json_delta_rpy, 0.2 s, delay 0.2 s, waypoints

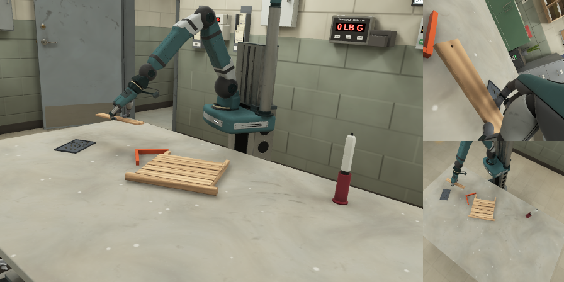R 595 64 105, 19 -28 -94, 86 51 2, 20, tips 17 22 107, 17 70 107, 7 45 63. Base. Camera 905 1599 501, -42 -86 -29, -90 42 6

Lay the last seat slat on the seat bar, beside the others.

{"arm": {"position": {"x": -38.0, "y": 84.0, "z": 10.0}, "rotation": {"roll": 3.9, "pitch": 2.0, "yaw": 4.8}, "grip": 0.06, "thumb": {"thumb_x": 0.5, "thumb_y": 10.2, "thumb_z": -3.6}, "index": {"index_x": 1.5, "index_y": -10.7, "index_z": -3.9}, "middle": {"middle_x": 0.0, "middle_y": 0.0, "middle_z": -0.1}}}
